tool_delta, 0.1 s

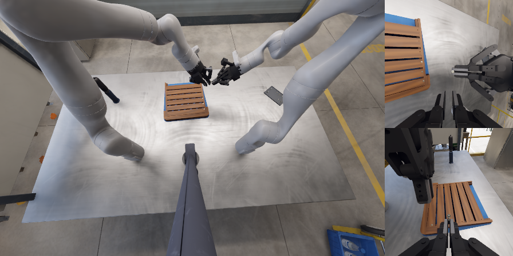R 135 587 516, -75 66 -4, -1 5 100, 2. L 74 547 477, 53 85 3, 84 -53 6, 12. Camera 800, 0 93 36, 100 0 0

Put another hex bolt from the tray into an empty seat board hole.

R510498505501503493498 L500500500
